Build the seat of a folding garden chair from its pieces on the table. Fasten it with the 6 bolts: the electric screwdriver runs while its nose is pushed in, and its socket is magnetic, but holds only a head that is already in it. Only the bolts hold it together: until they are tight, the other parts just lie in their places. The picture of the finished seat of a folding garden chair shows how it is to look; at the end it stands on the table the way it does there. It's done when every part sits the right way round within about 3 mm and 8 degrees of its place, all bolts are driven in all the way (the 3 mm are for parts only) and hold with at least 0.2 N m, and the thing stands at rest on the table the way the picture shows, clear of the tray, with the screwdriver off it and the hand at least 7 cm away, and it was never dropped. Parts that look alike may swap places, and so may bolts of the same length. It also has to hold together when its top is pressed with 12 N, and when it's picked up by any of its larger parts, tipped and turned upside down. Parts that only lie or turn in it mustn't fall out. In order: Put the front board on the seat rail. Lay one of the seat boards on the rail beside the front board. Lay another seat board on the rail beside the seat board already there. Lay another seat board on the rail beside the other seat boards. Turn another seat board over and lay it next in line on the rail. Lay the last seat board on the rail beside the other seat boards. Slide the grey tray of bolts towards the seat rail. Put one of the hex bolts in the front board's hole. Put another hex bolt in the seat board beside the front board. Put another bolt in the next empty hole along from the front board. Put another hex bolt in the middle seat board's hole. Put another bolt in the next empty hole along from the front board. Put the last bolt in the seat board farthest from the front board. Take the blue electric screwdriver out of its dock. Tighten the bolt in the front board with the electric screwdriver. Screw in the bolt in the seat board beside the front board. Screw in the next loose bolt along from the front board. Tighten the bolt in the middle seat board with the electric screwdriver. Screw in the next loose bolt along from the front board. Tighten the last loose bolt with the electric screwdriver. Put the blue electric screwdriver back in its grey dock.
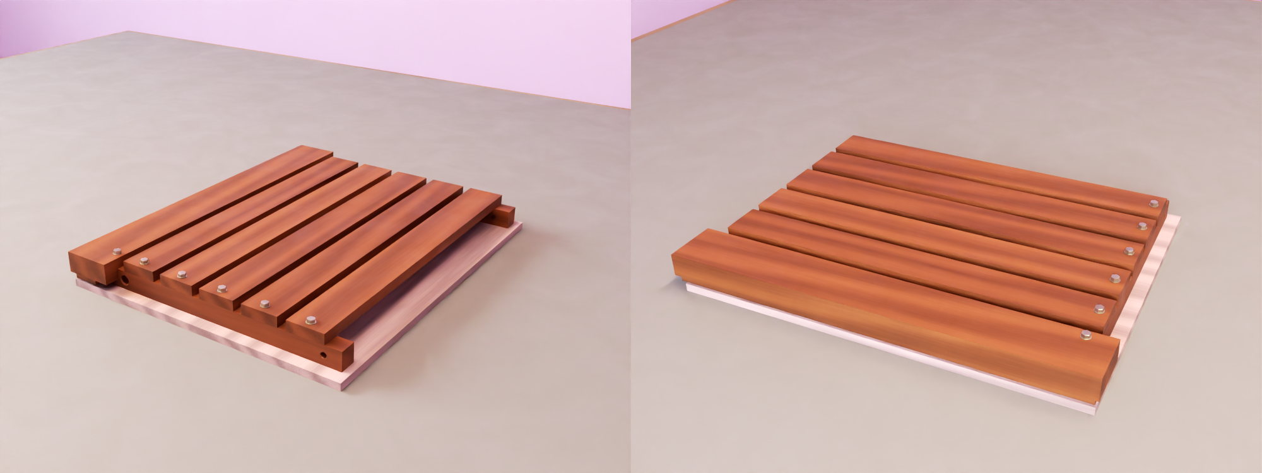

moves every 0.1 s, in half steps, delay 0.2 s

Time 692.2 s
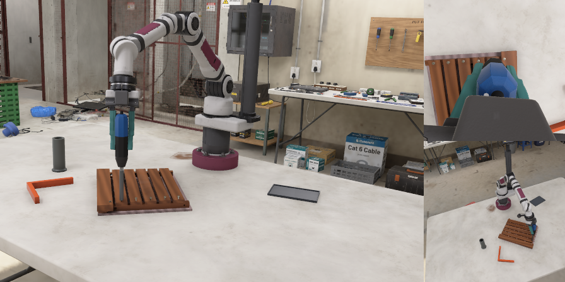C514 R450574520504596474401501488031

R500508500
R500510500
hold
hold
hold
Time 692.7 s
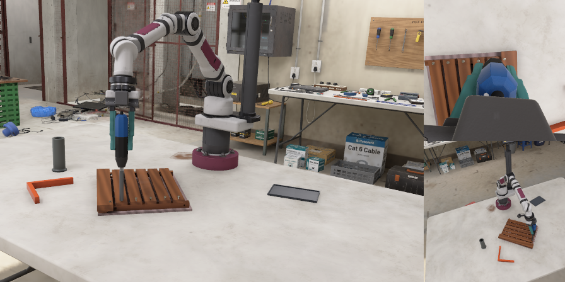C514 R450574520504596474401501488031

hold
hold
R500508500
hold
hold
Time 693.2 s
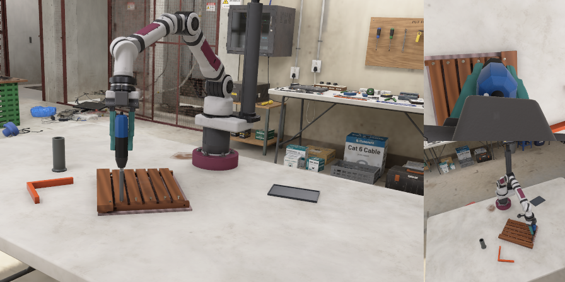C514 R450574520504596474401501488031

hold
R500508498
hold
R500510500
hold
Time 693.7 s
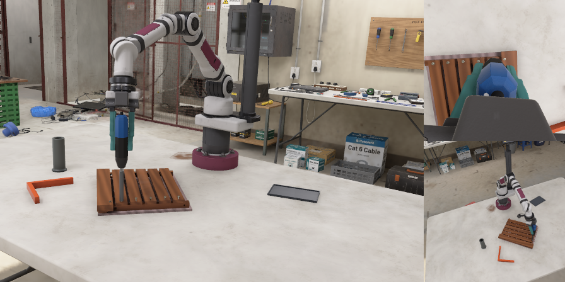C514 R450575520504596474401501488031

hold
hold
hold
R498508500
hold
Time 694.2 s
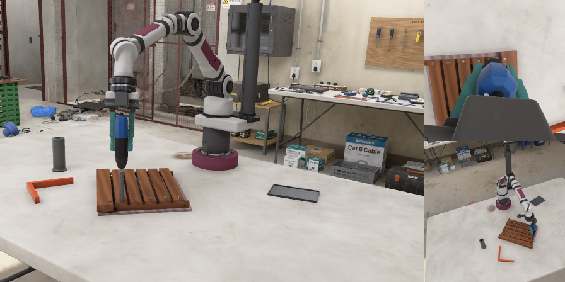C514 R450575520504596474401501488031

hold
R500508500
hold
hold
hold
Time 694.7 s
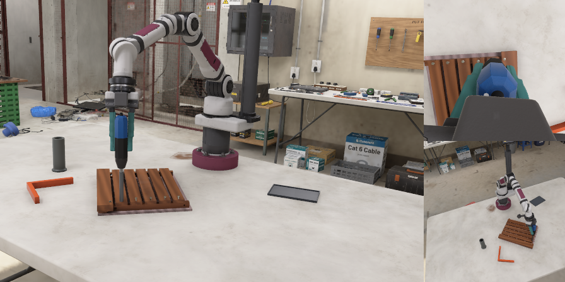C514 R450575520504596474401501488031

hold
hold
hold
hold
hold
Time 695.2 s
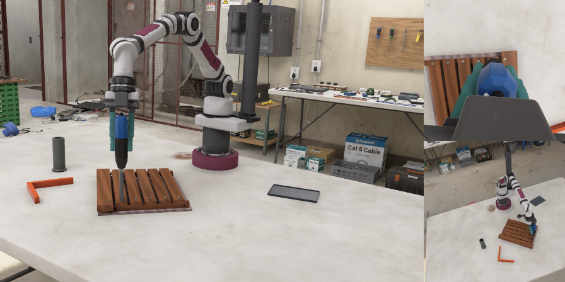C514 R450575520504596474401501488031

hold
hold
hold
hold
hold
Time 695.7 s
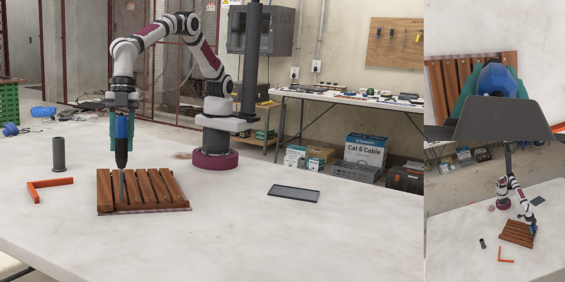C514 R450575520504596474401501488031

hold
hold
hold
hold
hold
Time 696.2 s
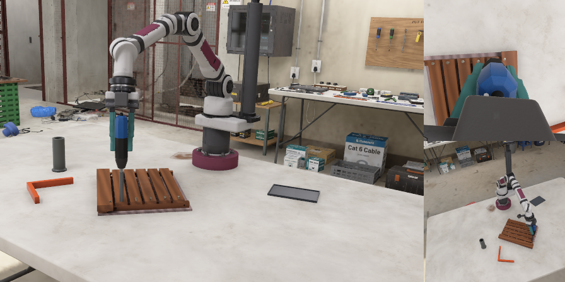C514 R450575520504596474401501488031

hold
hold
hold
hold
hold
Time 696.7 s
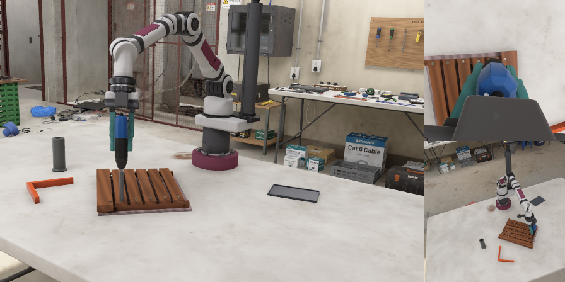C514 R450575520504596474401501488031

hold
hold
R500504500
R500502502
R500498502500498500500
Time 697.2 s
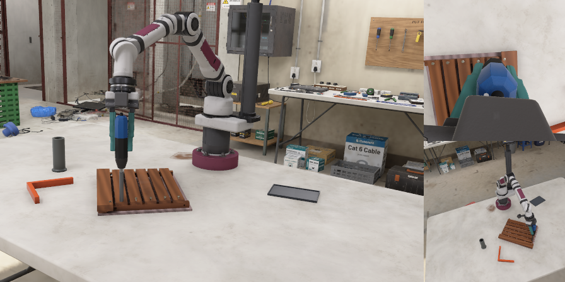C514 R450575520504596474401501488031

R500494500500494500500
R500492500500492500500
R500486500500492500500
R500482500500494500500
R500484500
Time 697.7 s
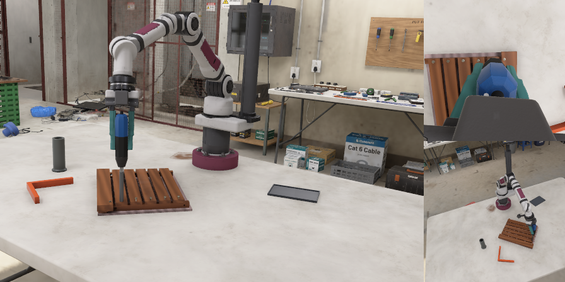C514 R450574520505596474401501485031

R500490502
hold
hold
hold
hold
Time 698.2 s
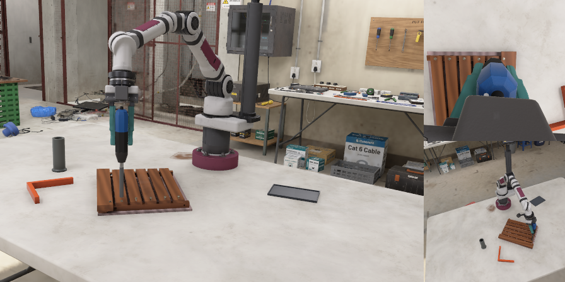C514 R450571520505596474402501482031

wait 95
R504496500500502500500
R514492502500506500500
R524490505500508500500
R535494510500508500500
R539498513
R529504510
R516508504
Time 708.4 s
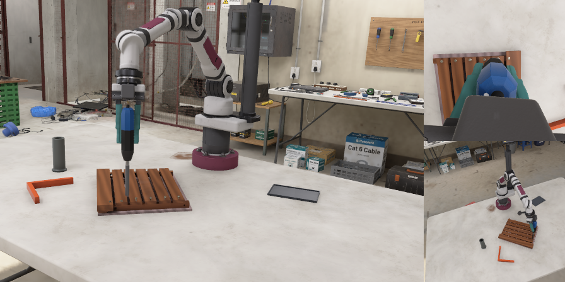C514 R454570521504596473401500487031

R506510501
R502510500
R500508500
R500512500
R500512500
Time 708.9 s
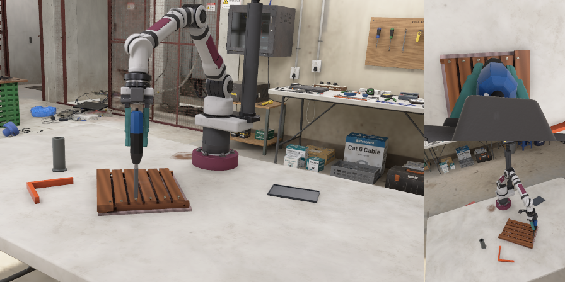C514 R459572523504596473401501488031

hold
R500508500
hold
R500508500
hold
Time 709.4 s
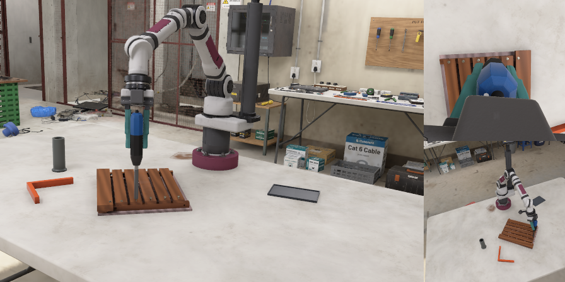C514 R459573523504596474401501488031

hold
hold
R500506498500502500500
hold
R500508500
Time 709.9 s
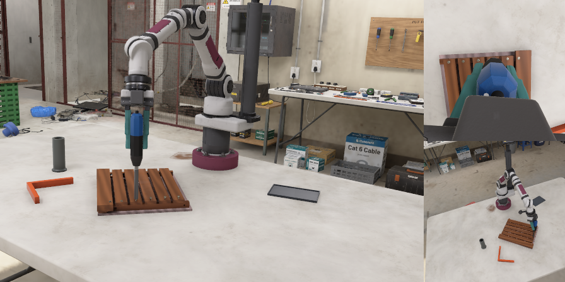C514 R459574523504596474401501488031

hold
hold
hold
hold
hold
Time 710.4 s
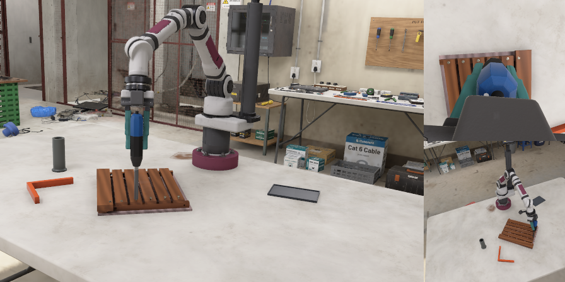C514 R459574522504596474401501489031

hold
R500508500
hold
hold
hold
